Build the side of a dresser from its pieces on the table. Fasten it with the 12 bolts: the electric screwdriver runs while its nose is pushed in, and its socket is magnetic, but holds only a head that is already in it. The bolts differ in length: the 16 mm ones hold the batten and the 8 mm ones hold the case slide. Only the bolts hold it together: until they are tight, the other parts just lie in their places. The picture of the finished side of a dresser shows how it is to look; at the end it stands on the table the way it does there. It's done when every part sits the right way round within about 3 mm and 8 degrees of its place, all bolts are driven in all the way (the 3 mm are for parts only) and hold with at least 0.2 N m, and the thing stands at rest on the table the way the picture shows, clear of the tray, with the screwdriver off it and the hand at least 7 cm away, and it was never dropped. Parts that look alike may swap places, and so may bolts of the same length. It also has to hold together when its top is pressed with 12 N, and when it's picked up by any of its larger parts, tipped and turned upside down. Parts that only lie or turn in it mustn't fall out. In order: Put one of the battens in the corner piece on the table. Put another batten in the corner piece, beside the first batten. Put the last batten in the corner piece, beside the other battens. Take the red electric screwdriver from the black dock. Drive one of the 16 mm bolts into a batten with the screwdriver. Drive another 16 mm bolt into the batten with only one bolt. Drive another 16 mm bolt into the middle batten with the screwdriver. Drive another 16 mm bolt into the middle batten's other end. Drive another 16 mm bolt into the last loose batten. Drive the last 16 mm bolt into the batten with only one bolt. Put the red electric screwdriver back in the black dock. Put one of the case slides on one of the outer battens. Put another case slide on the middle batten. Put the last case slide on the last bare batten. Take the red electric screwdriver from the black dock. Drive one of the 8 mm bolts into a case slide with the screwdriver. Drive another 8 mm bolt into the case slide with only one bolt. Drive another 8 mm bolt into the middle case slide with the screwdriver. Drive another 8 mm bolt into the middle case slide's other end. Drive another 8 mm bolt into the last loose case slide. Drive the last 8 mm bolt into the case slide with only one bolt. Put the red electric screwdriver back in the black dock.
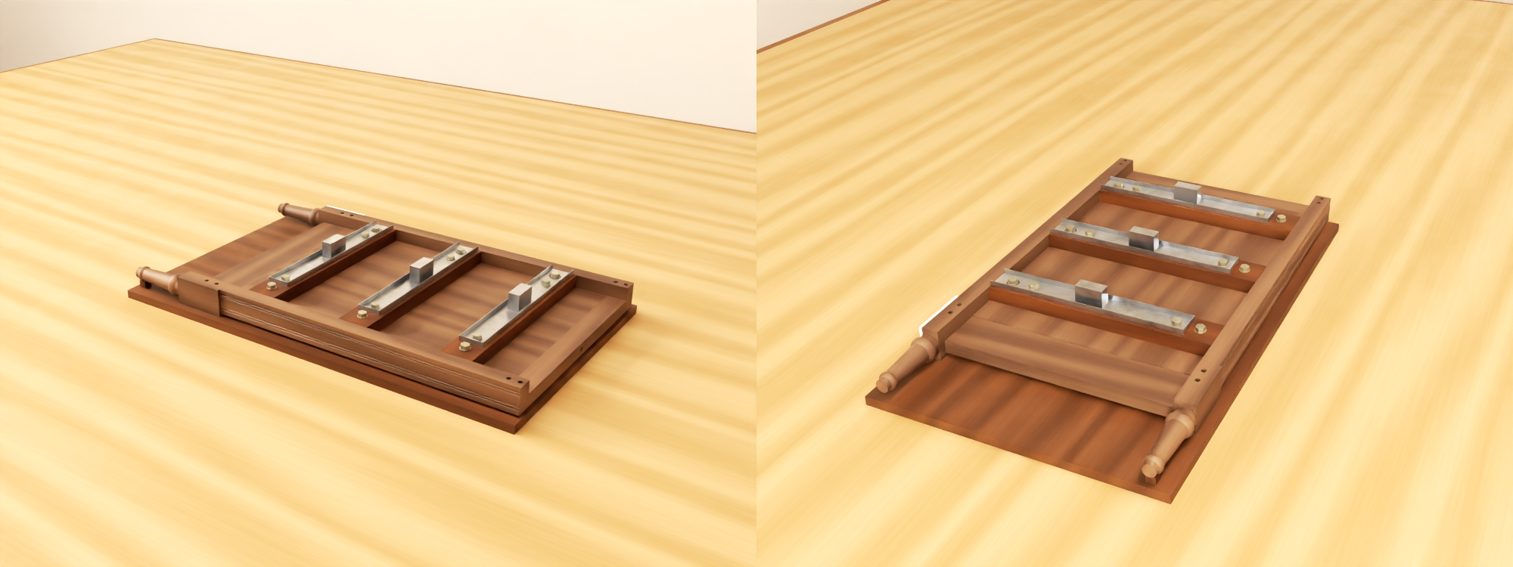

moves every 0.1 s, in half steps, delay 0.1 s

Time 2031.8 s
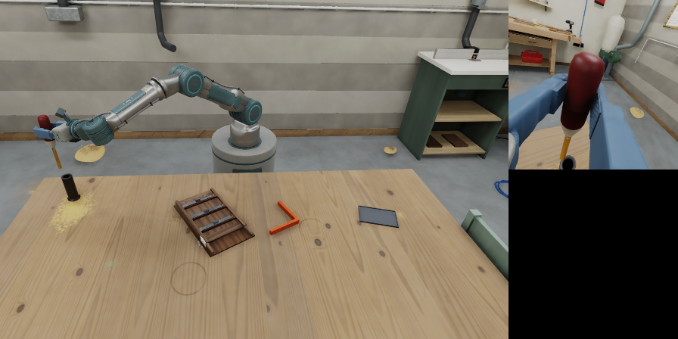C534 R316645516410517539540501592032e437613560

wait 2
R503500503
R504510500
R504518500
R504520500501498502500
R504514500
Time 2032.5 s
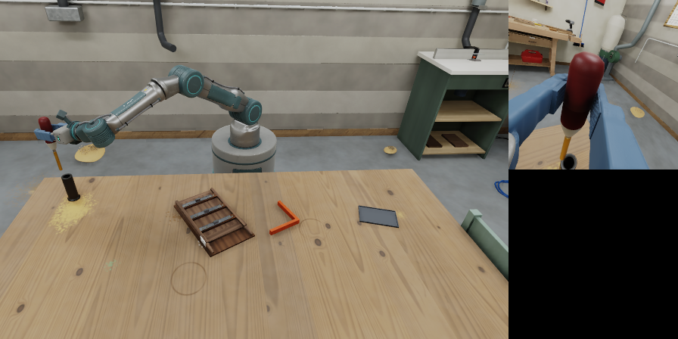C534 R316648516410517539540501592032e437614560

R504504500
hold
hold
hold
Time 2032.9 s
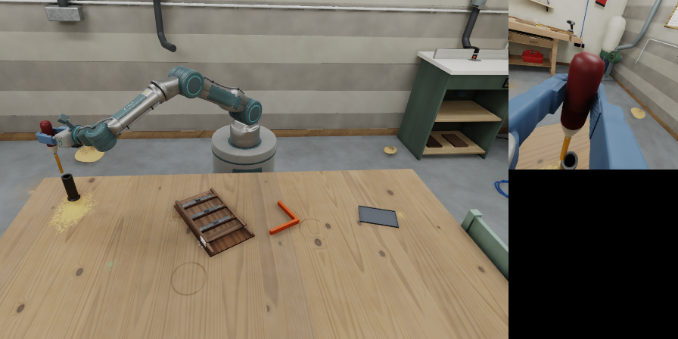C534 R316650516409517538539500592032e437614560

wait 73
R502498506
R500508522
R497520540499500498500
R498530536
R499534518
